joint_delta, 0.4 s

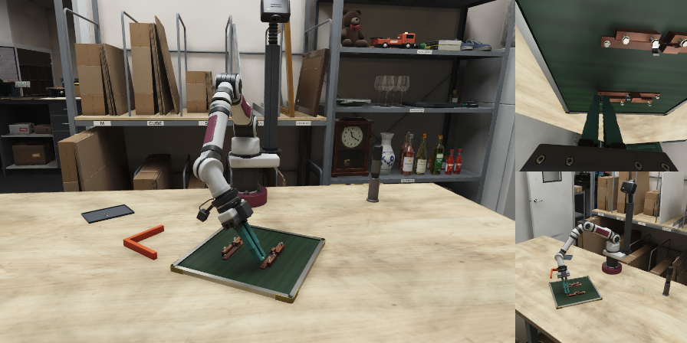R joints 17 56 83 33 54 -124, 508 -15 799, 23 49 -84, -86 51 6, 6. Camera 1264 -126 1212, -96 13 -25, 13 99 2

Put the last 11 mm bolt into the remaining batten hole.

R499503503507494496495
